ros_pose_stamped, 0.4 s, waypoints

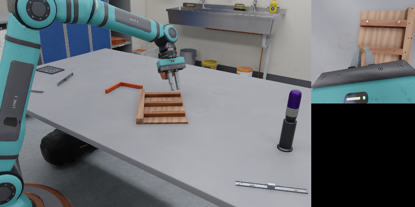R 776 -38 87, -10 -50 -86, -97 25 -3, 13. Base. Camera 89 -969 526, 49 77 -41, 84 -54 -1
pose: {position: {x: 0.7763, y: -0.0379, z: 0.0868}, orientation: {x: 0.585, y: -0.767, z: 0.173, w: 0.199}}
gripper: {position: 0.0131}
base: {forward: 0.0000, left: 0.0000, turn_left: 0.000}

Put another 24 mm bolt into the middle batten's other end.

pose: {position: {x: 0.7767, y: -0.0387, z: 0.0867}, orientation: {x: 0.585, y: -0.767, z: 0.173, w: 0.199}}
base: {forward: -0.0116, left: 0.0312, turn_left: 0.000}
